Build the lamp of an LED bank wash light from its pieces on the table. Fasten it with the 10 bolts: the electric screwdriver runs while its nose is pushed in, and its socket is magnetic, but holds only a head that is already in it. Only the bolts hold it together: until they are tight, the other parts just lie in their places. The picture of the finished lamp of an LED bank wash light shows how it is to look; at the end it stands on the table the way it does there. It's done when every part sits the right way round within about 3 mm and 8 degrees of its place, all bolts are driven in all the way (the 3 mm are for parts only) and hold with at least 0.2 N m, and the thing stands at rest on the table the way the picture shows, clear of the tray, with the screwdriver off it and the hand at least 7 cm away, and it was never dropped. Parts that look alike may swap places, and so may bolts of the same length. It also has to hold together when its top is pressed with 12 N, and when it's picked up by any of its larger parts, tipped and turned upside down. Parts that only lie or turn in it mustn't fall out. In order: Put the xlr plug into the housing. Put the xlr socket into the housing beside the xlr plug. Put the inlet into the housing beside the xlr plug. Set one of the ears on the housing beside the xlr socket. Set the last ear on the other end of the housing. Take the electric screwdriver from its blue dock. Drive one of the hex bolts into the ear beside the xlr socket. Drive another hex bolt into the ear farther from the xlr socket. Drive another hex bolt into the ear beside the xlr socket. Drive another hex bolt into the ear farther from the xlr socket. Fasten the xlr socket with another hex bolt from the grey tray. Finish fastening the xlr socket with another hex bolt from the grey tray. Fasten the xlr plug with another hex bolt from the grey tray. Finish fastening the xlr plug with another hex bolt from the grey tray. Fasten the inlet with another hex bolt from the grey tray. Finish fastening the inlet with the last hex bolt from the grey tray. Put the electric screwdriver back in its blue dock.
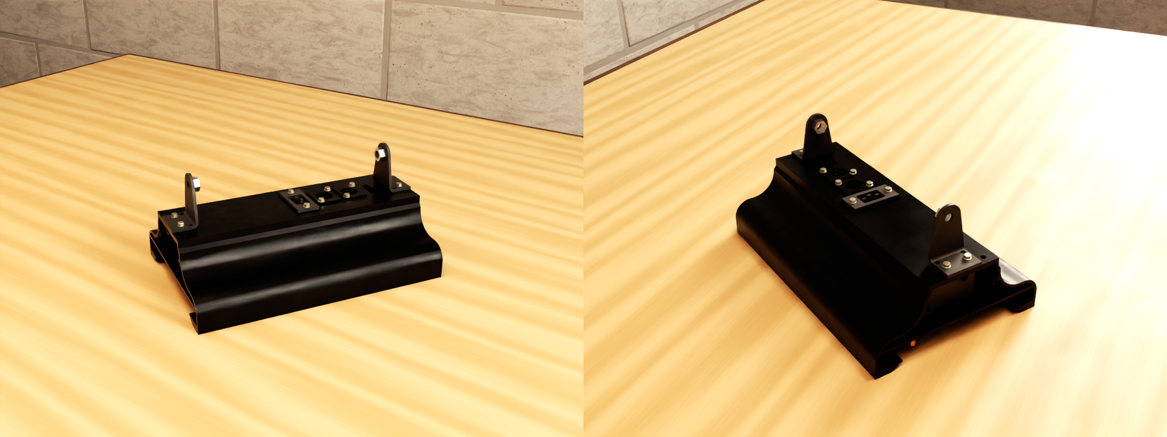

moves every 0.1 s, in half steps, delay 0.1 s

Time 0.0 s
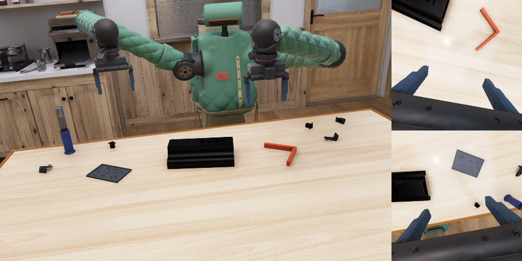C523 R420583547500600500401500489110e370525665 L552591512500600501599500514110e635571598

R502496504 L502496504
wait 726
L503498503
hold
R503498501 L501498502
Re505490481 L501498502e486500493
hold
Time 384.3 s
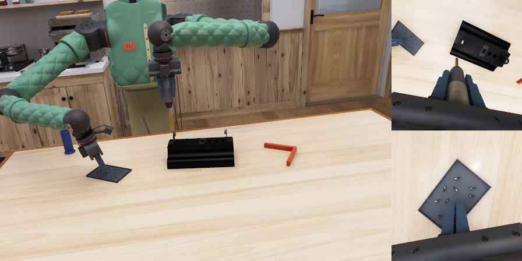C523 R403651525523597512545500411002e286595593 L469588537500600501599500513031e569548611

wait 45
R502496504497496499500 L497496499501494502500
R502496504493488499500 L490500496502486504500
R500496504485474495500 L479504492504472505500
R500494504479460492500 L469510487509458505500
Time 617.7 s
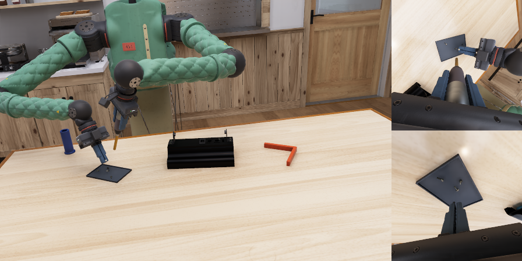C523 R401647530538586465569499572002e269595607 L422604514462586534441450563031e531570589

L470528502506490500500
L484518504
L495508504
L502502504
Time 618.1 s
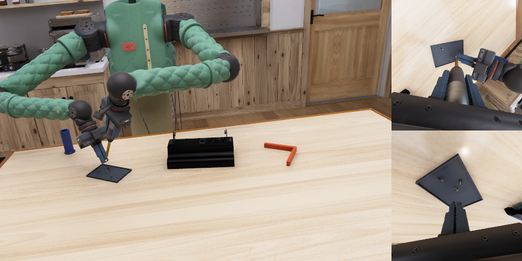C523 R401647530538586465569499572002e269595607 L416611514461585535437447557031e525574588

hold
hold
hold
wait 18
L499500503502496499500
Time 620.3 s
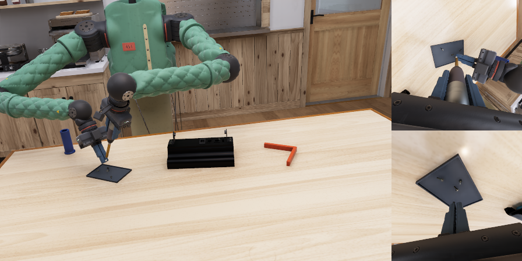C523 R401647530538586465569499572002e269595607 L416611514461585535437447557031e525575588

L494508507505490496500
L492510508506486493500
L496508506506486493500
R501494502 L500502504507486495500
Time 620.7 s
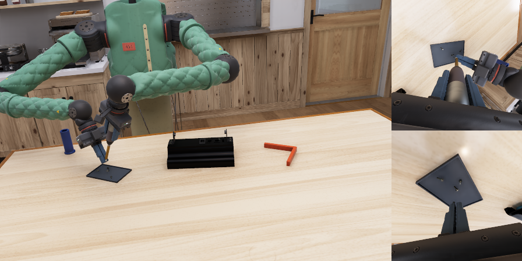C523 R401647530538586465569499572002e269595607 L414614514461585535432448551031e524575588

L500500504507484495500
L500498504505488496500
hold
hold
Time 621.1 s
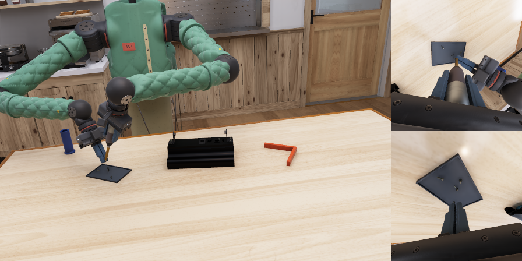C523 R401646530538586465569499572002e269594607 L414615515461585535425449541031e525576588

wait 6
L503498501
L503500501
L503500503
L503500503
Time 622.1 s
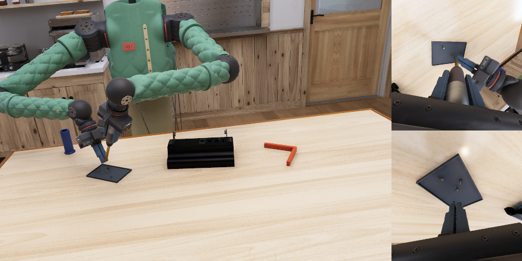C523 R401646530538586465569499572002e269594607 L414615515461585535425448541031e524576588

R502498504 L505498502501496497500
L504496505502490495500
L502494506
L500494504498504501500
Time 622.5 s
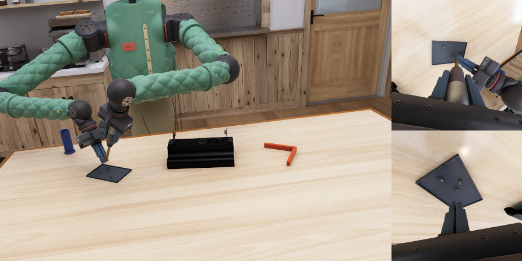C523 R401647530538586465569499572001e269595607 L414616515460585535423449537031e525576588

L497496503495514504500
L498498501492518508500
hold
L503498503502496499500
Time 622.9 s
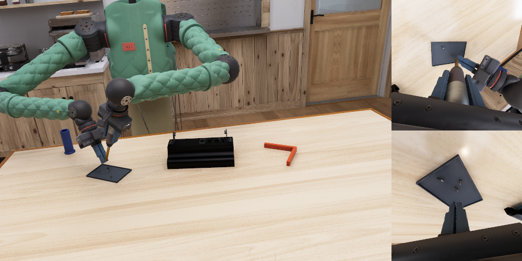C523 R401647530538586465569499572002e269595607 L414616515461585535427448545031e524576588

L503498503506486493500
L503496503508482492500
L502496504506484493500
hold
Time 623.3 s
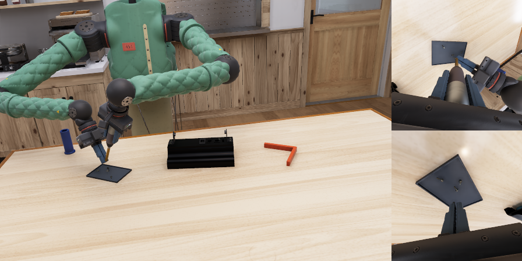C523 R401647530538586465569499572001e269595607 L414616515461585535423449537031e525576588

hold
hold
hold
hold
hold
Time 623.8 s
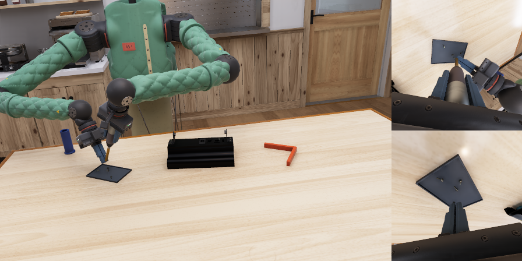C523 R401647530538586465569499572001e269595607 L414616515461585535421450534031e525576588

hold
hold
hold
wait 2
L501496502500498500500
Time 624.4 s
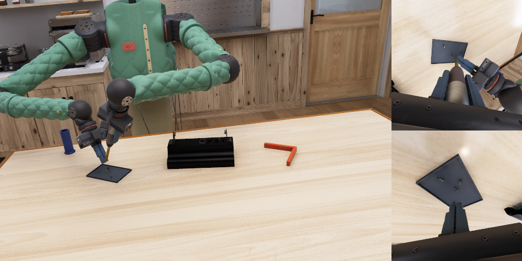C523 R401647530538586465569499572000e269595607 L414616515461585535421450534031e525576588

hold
hold
L503496503
hold
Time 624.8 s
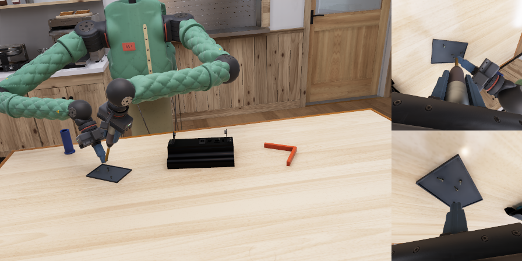C523 R401647530538586465569499572000e269595607 L414616515461585535420450533031e525576588

hold
hold
hold
hold
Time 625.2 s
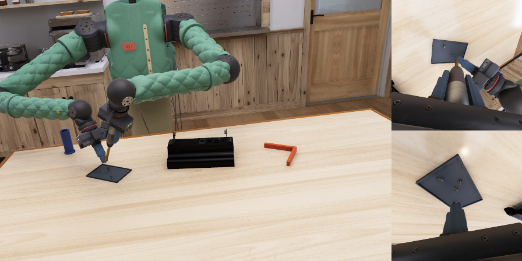C523 R401647530538586465569499572000e269595607 L414616515461585535420450533031e525576588

hold
hold
hold
hold
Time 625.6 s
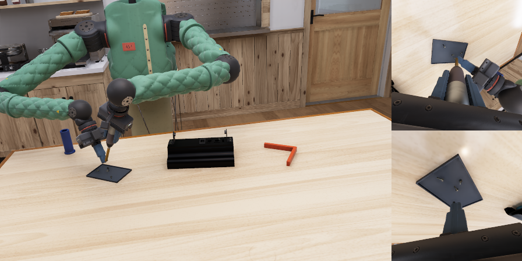C523 R401647530538586465569499572000e269595607 L414616515461585535420450533031e525576588

hold
hold
hold
hold
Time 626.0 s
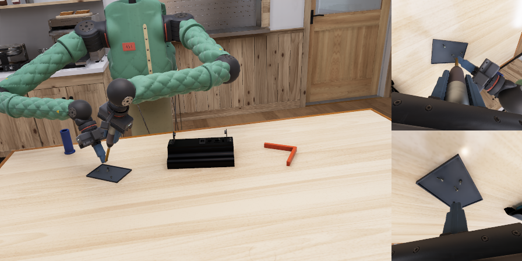C523 R401647530538586465569499572000e269595607 L414616515461585535420450533031e525576588

R503498501500500500514
R501498502500500500510
hold
hold
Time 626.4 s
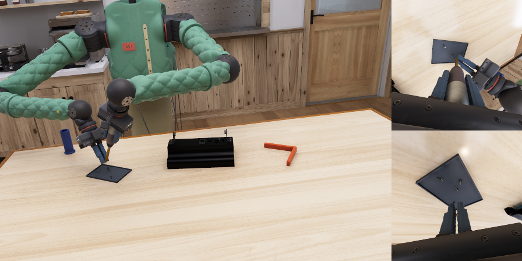C523 R401647530538586465569499572014e269595607 L414616515461585535420450533031e525576588

hold
L504490500
R503496501498500501506 L507482497
L520468496497502499500
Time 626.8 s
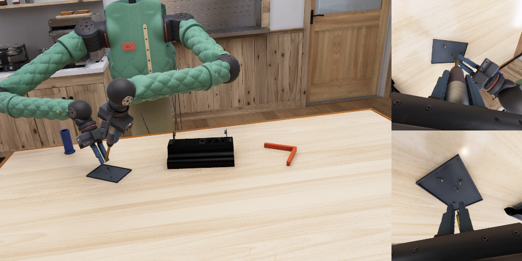C523 R401647530538586465569499572010e269595607 L415616515461585535420450533031e525576588

L533458497497502497500
R500498504503500503500 L548450506494504496500
R499498507508500508500 L562442517489506494500
R497498508514500513500 L576438524488506492500
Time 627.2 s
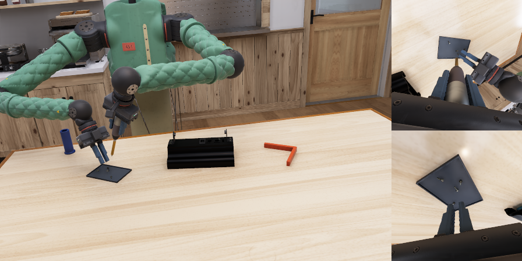C523 R401647530536587466569499572010e269594606 L423607515464588532420453537031e530571589

R494500511519502518500 L580440529488506492500
R490502513523502523500 L580442531488508492500
R489504515526502526500 L581446533488508492500
R491500515526502526500 L579456532490506491500
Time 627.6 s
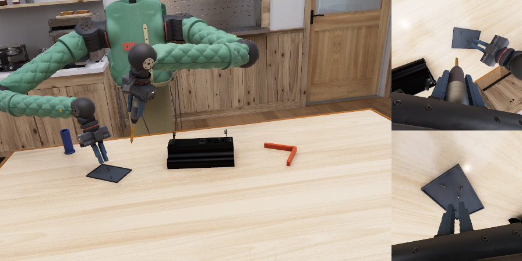C523 R399647532523595479570499571010e274592601 L440595521471593525419463546031e545563595

R489500515526504526500 L583468532490506491500
R491498515526504526500 L590474533490508491500
R491498515524502527500 L594476532488508492500
R491498515524502527500 L594478532487508490500e558480545
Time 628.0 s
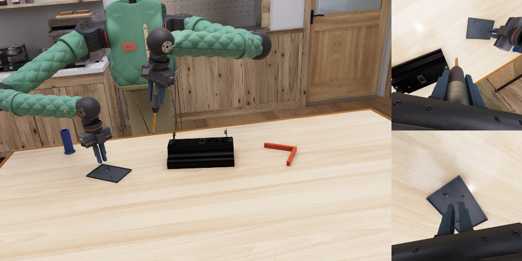C523 R397648535504600498572498569010e281589594 L459589527479596518420472553031e560558604

R490498513524502527500 L595484536489508489500
R492500512523502523500 L595490536489508489500
R494506511516502517500 L595498534489508489500
R494510507509500511500 L590510533489508489500
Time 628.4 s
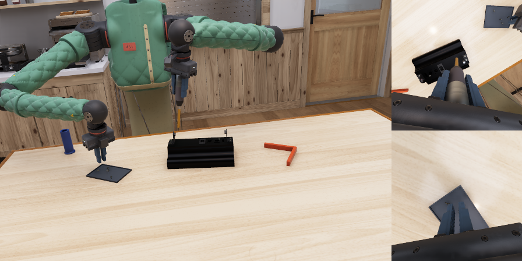C523 R395648538486598516573499568010e290588587 L480587534487599509421484560031e574554616

R497512503505500507500 L587520535489508489500
R499508503 L581528533489508489500
L579530532492508491500
L558532525494506492500e528506540
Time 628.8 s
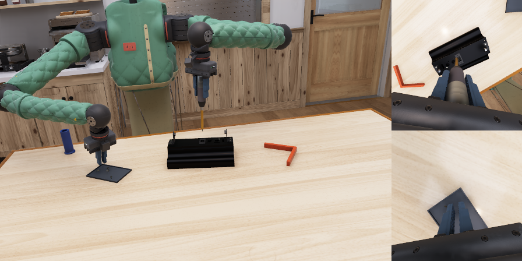C523 R394651539482597519573500568010e293588586 L499593541495600501424495565031e587554631

L537532517496502495500
L517526508
L503518503499500498500
L498508501
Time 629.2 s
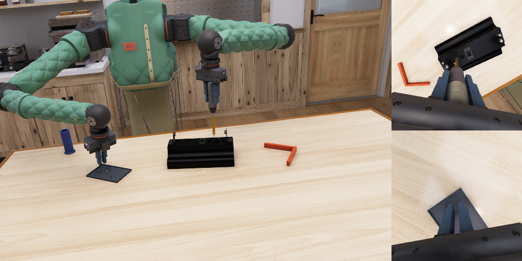C523 R394651539482597519573500568010e293588586 L507600544498600499426499567031e593555640

hold
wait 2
L499494503
hold
hold
